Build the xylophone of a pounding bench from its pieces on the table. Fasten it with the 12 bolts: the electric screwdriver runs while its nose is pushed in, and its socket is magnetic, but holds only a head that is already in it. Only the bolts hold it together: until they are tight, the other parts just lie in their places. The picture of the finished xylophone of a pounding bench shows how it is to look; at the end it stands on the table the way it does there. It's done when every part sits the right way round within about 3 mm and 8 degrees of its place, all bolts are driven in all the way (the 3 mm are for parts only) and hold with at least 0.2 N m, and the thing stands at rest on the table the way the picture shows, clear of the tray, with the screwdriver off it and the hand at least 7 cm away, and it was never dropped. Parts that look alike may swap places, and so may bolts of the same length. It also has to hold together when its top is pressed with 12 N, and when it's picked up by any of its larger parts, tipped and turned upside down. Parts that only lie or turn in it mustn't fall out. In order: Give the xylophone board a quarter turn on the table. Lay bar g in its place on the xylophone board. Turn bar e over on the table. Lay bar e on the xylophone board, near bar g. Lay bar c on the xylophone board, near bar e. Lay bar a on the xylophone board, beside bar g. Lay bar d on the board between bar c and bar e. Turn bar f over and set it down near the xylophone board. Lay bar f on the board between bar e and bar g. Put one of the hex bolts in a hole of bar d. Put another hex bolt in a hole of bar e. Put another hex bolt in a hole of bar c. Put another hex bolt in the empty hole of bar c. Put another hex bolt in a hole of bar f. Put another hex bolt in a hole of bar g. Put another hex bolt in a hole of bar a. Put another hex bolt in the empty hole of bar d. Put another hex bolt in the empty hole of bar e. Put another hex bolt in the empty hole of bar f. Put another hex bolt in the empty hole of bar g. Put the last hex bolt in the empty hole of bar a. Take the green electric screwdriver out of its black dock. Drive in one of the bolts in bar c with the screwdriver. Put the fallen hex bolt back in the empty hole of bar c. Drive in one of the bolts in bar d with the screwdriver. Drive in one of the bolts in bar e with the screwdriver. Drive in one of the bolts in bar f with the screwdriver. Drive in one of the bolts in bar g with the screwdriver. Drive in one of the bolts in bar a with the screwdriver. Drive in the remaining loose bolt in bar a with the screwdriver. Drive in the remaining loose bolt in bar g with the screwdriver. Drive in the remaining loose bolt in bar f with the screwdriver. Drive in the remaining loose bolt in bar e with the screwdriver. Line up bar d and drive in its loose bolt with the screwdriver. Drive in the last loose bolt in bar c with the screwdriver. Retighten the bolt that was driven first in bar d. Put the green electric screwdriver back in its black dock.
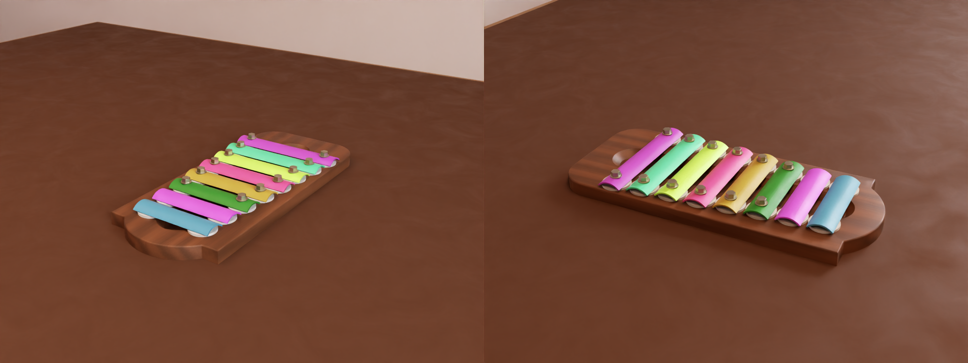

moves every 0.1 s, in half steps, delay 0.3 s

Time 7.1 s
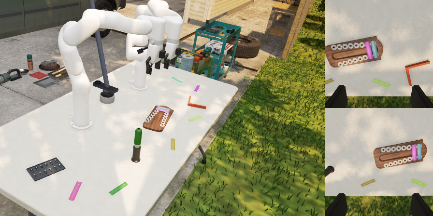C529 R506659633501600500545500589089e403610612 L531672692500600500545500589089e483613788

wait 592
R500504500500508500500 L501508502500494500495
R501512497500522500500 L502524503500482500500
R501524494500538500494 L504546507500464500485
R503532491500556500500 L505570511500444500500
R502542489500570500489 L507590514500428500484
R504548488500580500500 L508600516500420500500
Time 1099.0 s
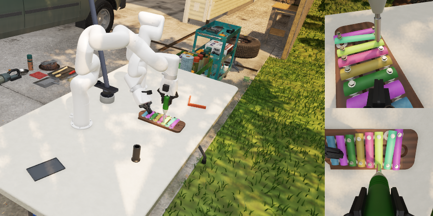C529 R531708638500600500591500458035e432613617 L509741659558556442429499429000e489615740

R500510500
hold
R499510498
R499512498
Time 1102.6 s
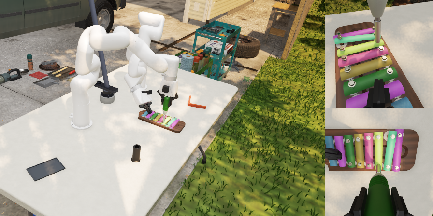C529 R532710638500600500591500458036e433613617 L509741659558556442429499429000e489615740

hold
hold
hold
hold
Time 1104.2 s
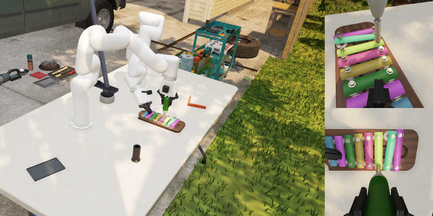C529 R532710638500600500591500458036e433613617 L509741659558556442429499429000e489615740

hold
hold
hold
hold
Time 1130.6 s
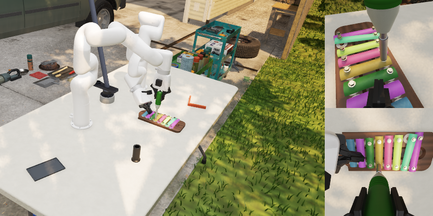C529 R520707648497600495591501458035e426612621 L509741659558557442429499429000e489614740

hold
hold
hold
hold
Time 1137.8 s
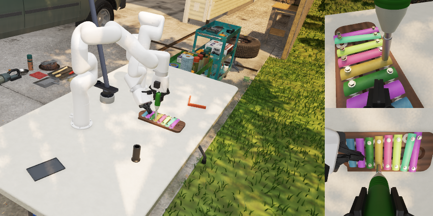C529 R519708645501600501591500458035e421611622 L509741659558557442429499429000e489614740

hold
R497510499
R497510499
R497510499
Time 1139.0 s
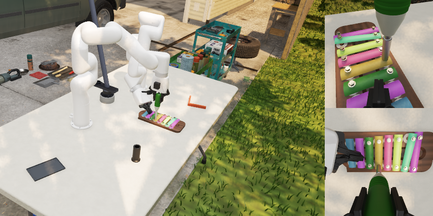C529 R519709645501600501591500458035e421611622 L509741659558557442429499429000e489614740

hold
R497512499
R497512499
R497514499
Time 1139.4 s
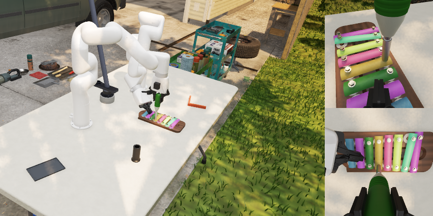C529 R519710645501600501591500458035e421611622 L509741659558557442429499429000e489614740

hold
R497514499
hold
hold
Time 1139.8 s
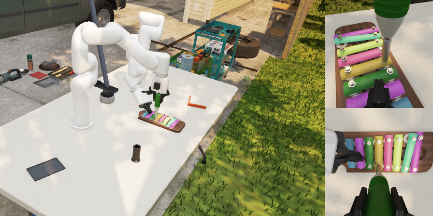C529 R519710645501600501591500458035e422611622 L509741659558557442429499429000e489614740

hold
hold
hold
hold
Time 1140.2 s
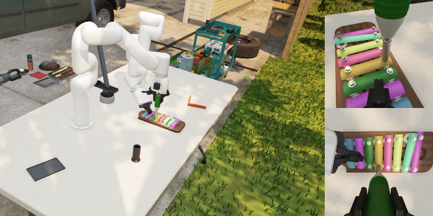C529 R519710645501600501591500458035e422611622 L509741659558557442429499429000e489614740

hold
hold
hold
hold
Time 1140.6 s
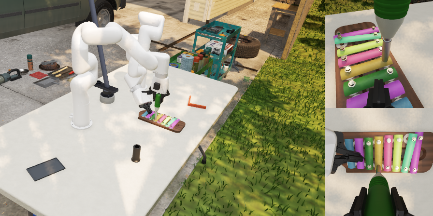C529 R519710645501600501591500458035e422611622 L509741659558557442429499429000e489614740

hold
hold
hold
hold
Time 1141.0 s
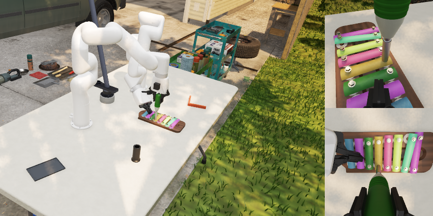C529 R519710645501600501591500458035e422611622 L509741659558557442429499429000e489614740

hold
hold
hold
hold
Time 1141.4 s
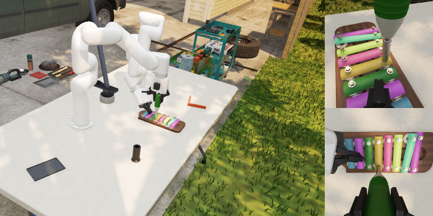C529 R519710645501600501591500458035e422611622 L509741659558557442429499429000e489614740

hold
hold
hold
hold
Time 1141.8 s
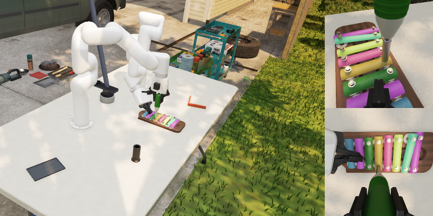C529 R519710645501600501591500458035e422611622 L509741659558557442429499429000e489614740

hold
hold
hold
hold
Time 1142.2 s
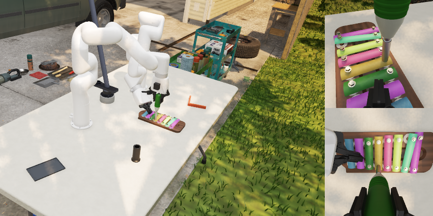C529 R519710645501600501591500458035e422611622 L509741659558557442429499429000e489614740

hold
hold
hold
hold
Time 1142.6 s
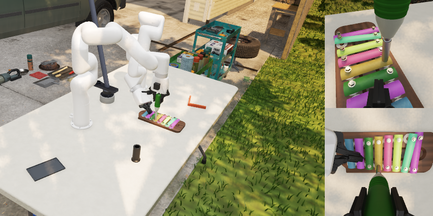C529 R519710645501600501591500458035e422611622 L509741659558557442429499429000e489614740

hold
hold
hold
hold
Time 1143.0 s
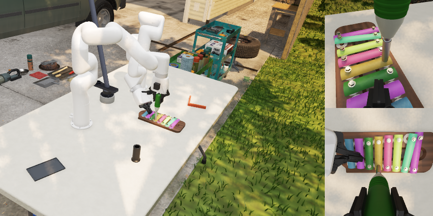C529 R519710645501600501591500458035e422611622 L509741659558557442429499429000e489614740

hold
hold
hold
hold
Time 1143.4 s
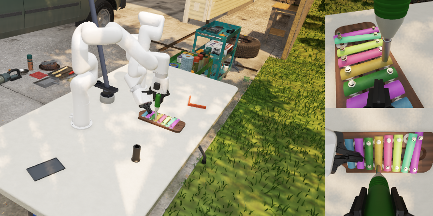C529 R519710645501600501591500458035e422611622 L509741659558557442429499429000e489614740

hold
R497502499
R498492501500500500500
R498482501
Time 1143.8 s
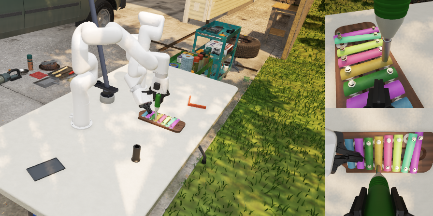C529 R519710645501600501591500458035e422611622 L509741659558557442429499429000e489614740

R498476501
R491472511498500501500
R481482522494500502500
R474496529491500504500
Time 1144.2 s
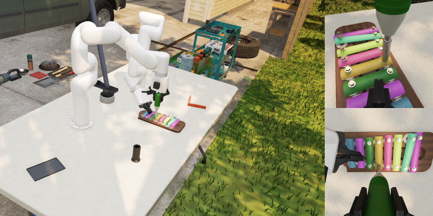C529 R518708645502600501591499458035e421611622 L509741659558557442429499429000e489614740

R477498527491500504500
R487498516
R494498506
R498498501500500500500
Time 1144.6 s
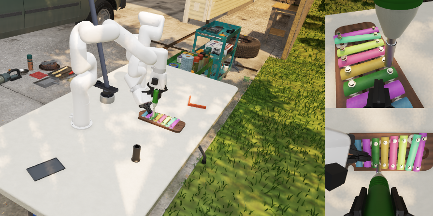C529 R514706650500600497591499458035e418610623 L509741659558557442429499429000e489614740

hold
hold
hold
hold
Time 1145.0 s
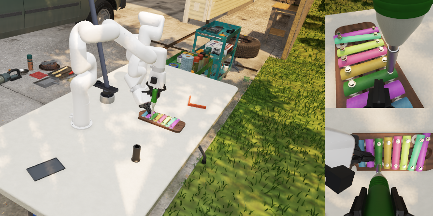C529 R513706651499600496591499458035e417610624 L509741659558557442429499429000e489614740

hold
hold
hold
R500502500
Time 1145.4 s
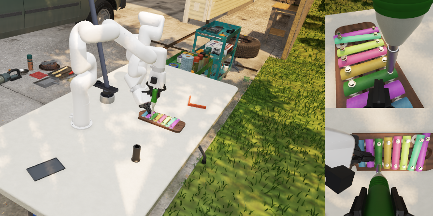C529 R513706651499600496591499458035e417610624 L509741659558557442429499429000e489614740

R500504500
R500506500
R500504500
hold
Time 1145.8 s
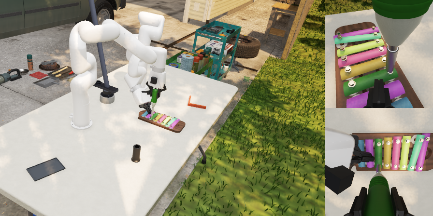C529 R513706651499600496591499458035e417610624 L509741659558557442429499429000e489614740

R499502498
hold
R501502497
R499502496502500499500
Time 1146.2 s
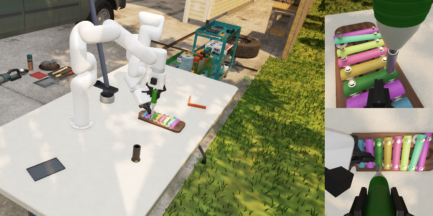C529 R513707651499600495591499458035e418610624 L509741659558557442429499429000e489614740

R499502496503500498500
hold
R499502498502500499500
R498502497503500498500
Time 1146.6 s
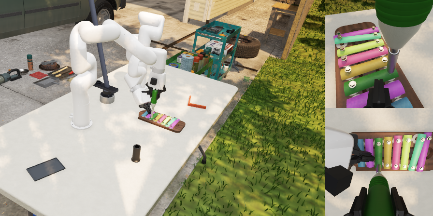C529 R513707650499600496591499458035e418610624 L509741659558557442429499429000e489614740

hold
R499502496
R501502497503500501500
R499502496
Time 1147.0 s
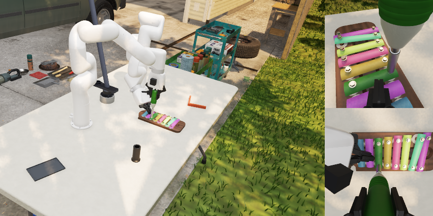C529 R513707650500600498591499458035e416610624 L509741659558557442429499429000e489614740

R498502497502500499500
R498502497502500499500
R499502496502500499500
R499502496502500499500
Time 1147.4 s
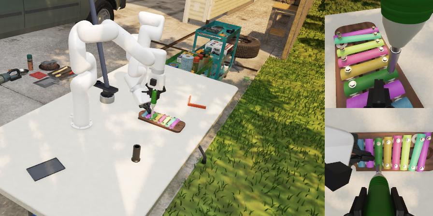C529 R513707649500600499591500458035e416610624 L509741659558557442429499429000e489614740

R498502497502500499500
R498502497502500499500
R498502497
R498502497502500499500
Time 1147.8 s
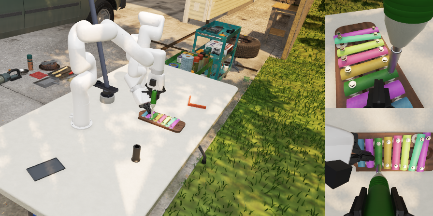C529 R512707649501600501591500458035e415610624 L509741659558557442429499429000e489614740

R499502496
R499502496
R499502496500500500500e498500508
R499502496502500499500
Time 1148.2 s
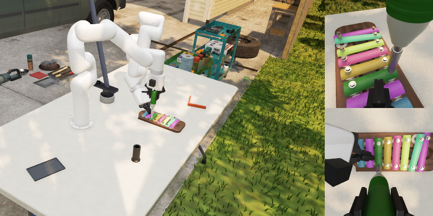C529 R512707648502600503591500458035e413610624 L509741659558557442429499429000e489614740

R498502497
R498502497502500499500
hold
R499502496
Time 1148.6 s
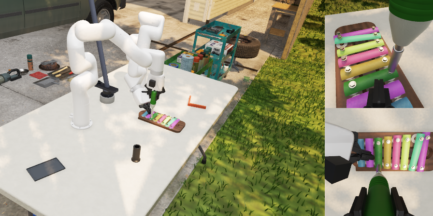C529 R512707647502600504591500458035e413610626 L509741659558557442429499429000e489614740

R498502497502500499500
hold
R499502496
R499502496500500500500
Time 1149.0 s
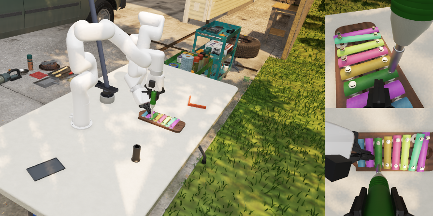C529 R512707647502600505591500458035e412610626 L509741659558557442429499429000e489614740

hold
R498502497500500500500
R498502497500500500500
hold
